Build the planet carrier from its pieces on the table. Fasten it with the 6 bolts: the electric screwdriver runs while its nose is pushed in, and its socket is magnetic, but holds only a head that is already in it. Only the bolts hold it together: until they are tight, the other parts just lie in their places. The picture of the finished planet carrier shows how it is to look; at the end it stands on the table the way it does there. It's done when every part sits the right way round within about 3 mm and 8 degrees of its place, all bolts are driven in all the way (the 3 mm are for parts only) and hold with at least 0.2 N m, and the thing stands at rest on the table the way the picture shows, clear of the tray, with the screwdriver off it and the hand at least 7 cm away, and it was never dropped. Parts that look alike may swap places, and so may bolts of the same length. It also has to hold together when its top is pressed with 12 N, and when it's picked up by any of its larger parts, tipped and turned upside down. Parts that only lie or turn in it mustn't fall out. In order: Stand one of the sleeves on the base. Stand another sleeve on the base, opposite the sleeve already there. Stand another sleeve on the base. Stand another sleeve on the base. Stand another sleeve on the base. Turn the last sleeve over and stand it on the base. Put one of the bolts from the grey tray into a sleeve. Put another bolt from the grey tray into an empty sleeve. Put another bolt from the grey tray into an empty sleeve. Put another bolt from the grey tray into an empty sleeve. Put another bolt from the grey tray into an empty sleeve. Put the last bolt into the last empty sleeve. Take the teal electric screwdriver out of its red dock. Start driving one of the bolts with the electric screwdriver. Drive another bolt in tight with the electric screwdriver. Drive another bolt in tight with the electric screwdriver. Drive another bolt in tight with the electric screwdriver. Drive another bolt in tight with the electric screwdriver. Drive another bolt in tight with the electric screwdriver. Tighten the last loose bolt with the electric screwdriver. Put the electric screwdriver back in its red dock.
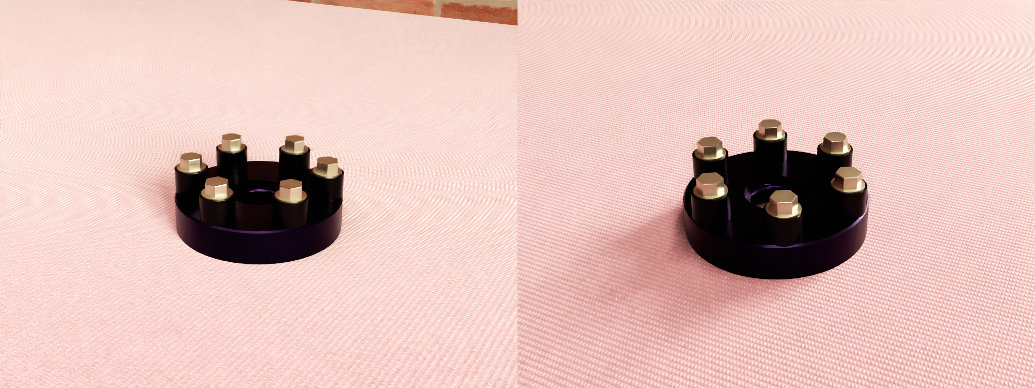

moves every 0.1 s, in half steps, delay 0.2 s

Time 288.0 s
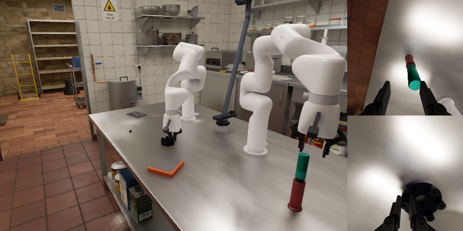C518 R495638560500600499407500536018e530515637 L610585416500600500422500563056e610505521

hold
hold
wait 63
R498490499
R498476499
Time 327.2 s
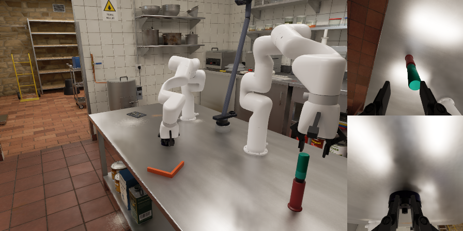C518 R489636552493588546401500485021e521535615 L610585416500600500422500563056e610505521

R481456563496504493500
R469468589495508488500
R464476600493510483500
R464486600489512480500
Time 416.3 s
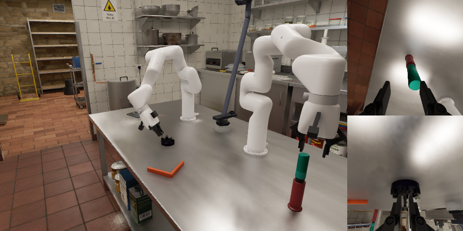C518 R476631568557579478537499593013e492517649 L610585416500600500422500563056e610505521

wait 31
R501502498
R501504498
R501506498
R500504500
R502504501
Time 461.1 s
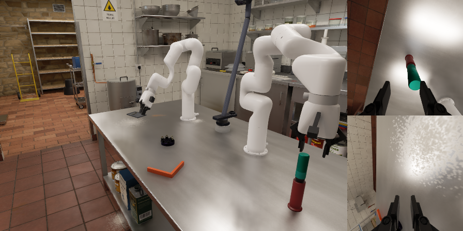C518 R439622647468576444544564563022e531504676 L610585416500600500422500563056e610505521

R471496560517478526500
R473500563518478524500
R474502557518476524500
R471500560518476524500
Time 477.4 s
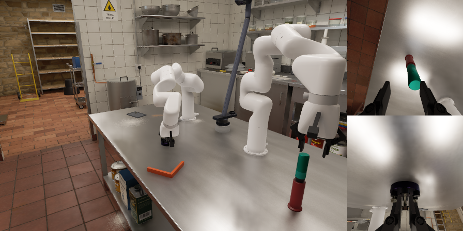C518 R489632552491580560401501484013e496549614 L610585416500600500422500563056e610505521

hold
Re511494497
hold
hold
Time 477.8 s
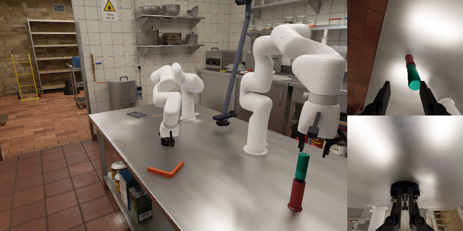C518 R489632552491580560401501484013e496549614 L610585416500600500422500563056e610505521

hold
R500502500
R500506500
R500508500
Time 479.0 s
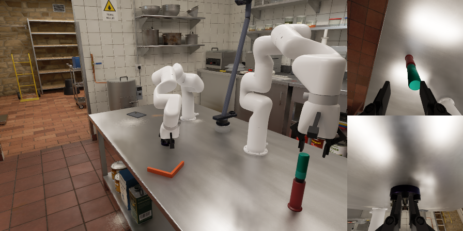C518 R489634551491580560401501484013e498549613 L610585416500600500422500563056e610505521

R500508500
R500506500
hold
hold
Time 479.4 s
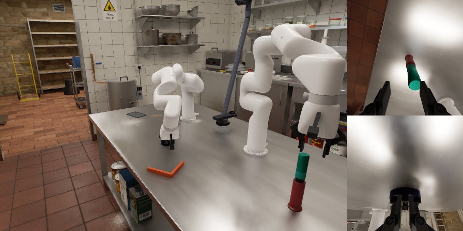C518 R489636551491580560401501484013e498550613 L610585416500600500422500563056e610505521

hold
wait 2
R500500500500500500514
R500500500500500500508
hold
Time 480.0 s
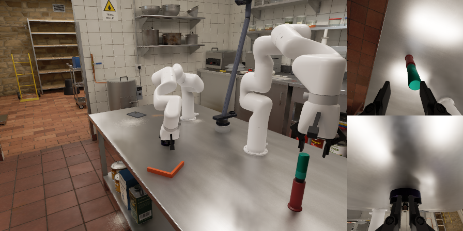C518 R490636551491580560401501484013e498550613 L610585416500600500422500563056e610505521

hold
hold
hold
hold
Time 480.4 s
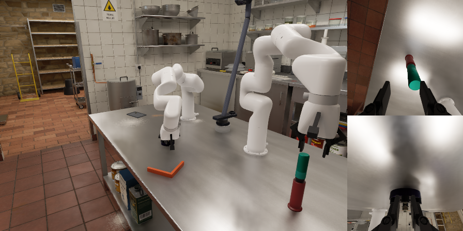C518 R490636551491580560401501484021e498550613 L610585416500600500422500563056e610505521

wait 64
R500490500
R500476500
R499462502499502502500
R498456508499504502500
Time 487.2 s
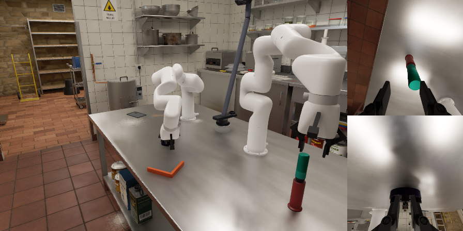C518 R490635552491580560401501484021e498550613 L610585416500600500422500563056e610505521

R488458526500510508500
R478462546499520516500
R470474564497528522500
R467482574497530524500
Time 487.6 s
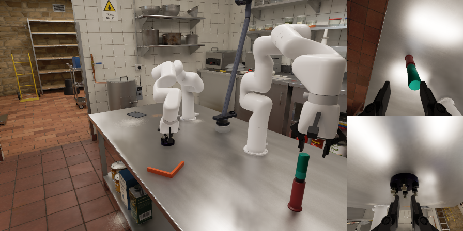C518 R488626555490580560401496489021e497544616 L610585416500600500422500563056e609505521

R467486576497530524500
R469492574499530525500
R466492577496532526500e500450554
R466494579496532526500
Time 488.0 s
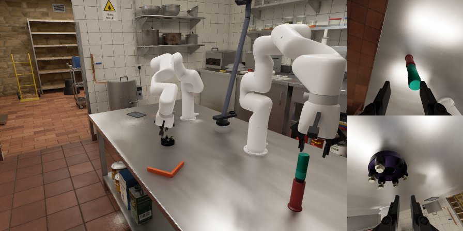C518 R481623570489579560403479511021e496531627 L611585416500600500422500563056e609505521

R466494579496530526500
R469498576497530524500
R464498577496530526500
R463498574496530526500
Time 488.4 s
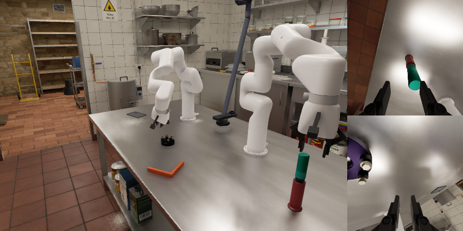C518 R474621586487579561414461532021e497521638 L610585416500600500422500563056e609505521

R467498576496530526500
R466500577496530526500
R466500579496530526500
R464500579494530525500
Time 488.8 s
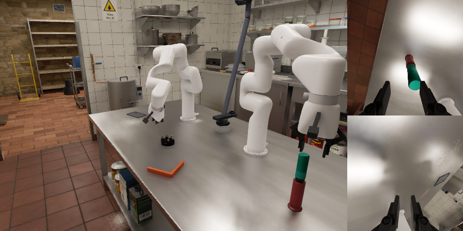C518 R467621602486578561431448551021e501514647 L610585416500600500422500563056e609505521

R463502581494530525500
R467500576496530528500
R469502574496530526500
R467500574494528525500
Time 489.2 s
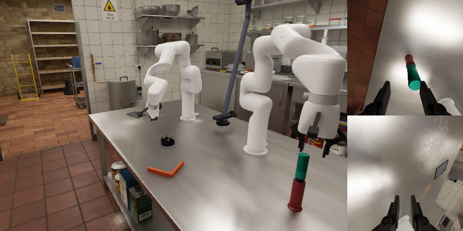C518 R459622618485577561455439566021e506509655 L610585416500600500422500563056e609505521

R466500577494530527500
R466500577496528528500
R466500577496530528500
R466500579494530527500
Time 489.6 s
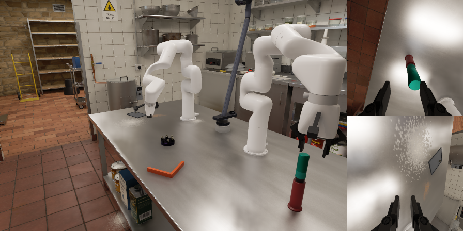C518 R452622634484577562483436575021e511507662 L610585416500600500422500563056e610505521

R465502575494528525500
R463502581494528525500
R464502577494528527500
R463498574494528527500
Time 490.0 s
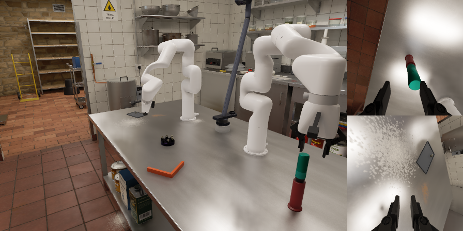C518 R444622650482576563511438578021e514505667 L610585416500600500422500563056e610505521

R467498574494528527500
R467496580494530527500
R470500579494528527500
R466500577494528527500
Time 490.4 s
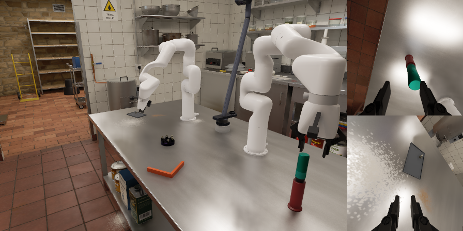C518 R436622668481575563542448575021e515505671 L610585416500600500422500563056e609505521

R467504576494528527500
R464506579494530527500
R464506577494528527500
R465506573494526527500
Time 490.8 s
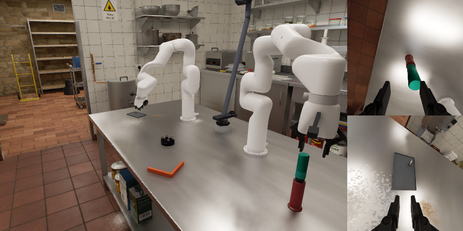C518 R430622683480575563563461566021e514505673 L610585416500600500422500563056e609505521

R467512574493528529500
R467516574491528529500
R471520575492528527500
R469522574493528529500
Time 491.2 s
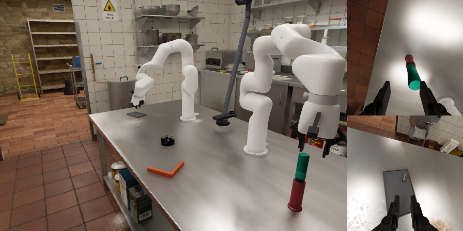C518 R422624698478574564582478553021e509506674 L610585416500600500422500563056e609505521

R476530558495522524500
R480538546494518519500
R486536527497510511500
R495530511
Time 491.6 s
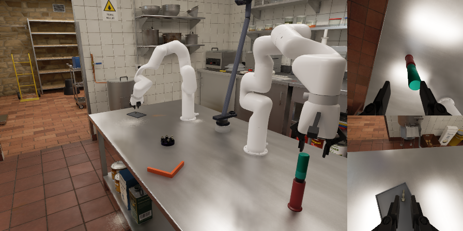C518 R417630712477573565593496537021e501508676 L610585416500600500422500563056e609505521

R498516499
hold
hold
hold
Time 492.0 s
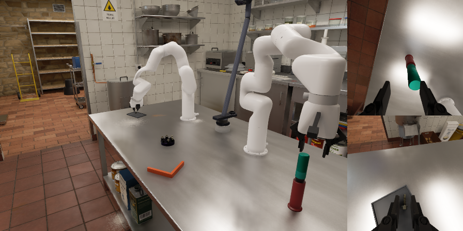C518 R415635715477573564594500534021e494511676 L610585416500600500422500563056e609505521

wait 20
R500504500
R498510499
R498514499
R498514499
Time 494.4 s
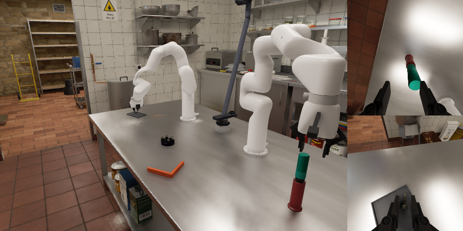C518 R415636714476573564594500534021e493511676 L610585416500600500422500563056e610505521

R501512498
R500510500
R500508500
R502508501
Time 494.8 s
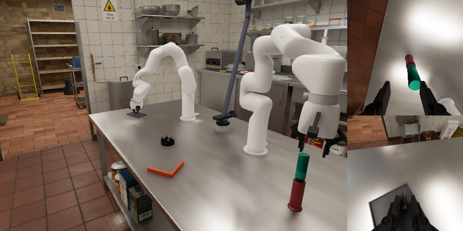C518 R415638714476573564594500534021e491512676 L610585416500600500422500563056e610505521

hold
hold
R498500499500500500478
hold
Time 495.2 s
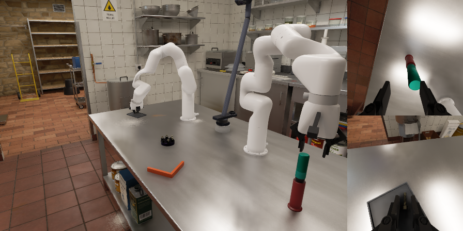C518 R415639714476573564594500535021e490512675 L610585416500600500422500563056e610505521

R500500500
hold
hold
hold
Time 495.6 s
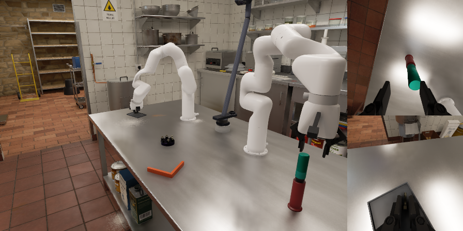C518 R415639714476573564594500535014e490513675 L610585416500600500422500563056e610505521

hold
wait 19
R500488500
R500474500
R500454492499498496500
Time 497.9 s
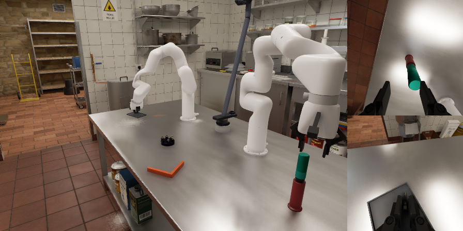C518 R415639714476573564594500535013e490512675 L610585416500600500422500563056e610505521

R508440481500494487500
R515436458502488480500
R526446435502482471500
R536460409500478466500
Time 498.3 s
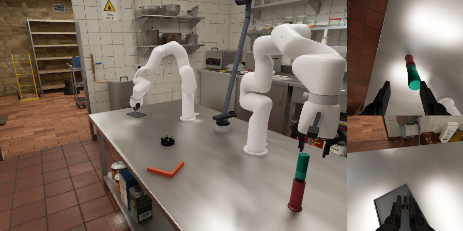C518 R416631712478574564593497537013e498509676 L610585416500600500422500563056e610505521

R538468403500478466500
R541478398498478464500
R542484396498478464500
R540488397498478464500
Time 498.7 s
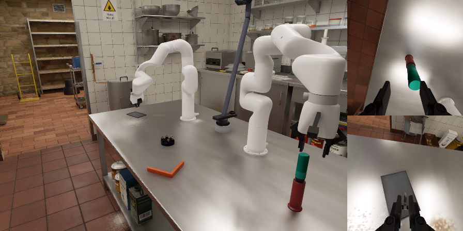C518 R423621694485578561582475551013e512505674 L610585416500600500422500563056e610505521

R537492392498478466500
R540498395496478465500
R543498392496476465500
R543500394493476467500
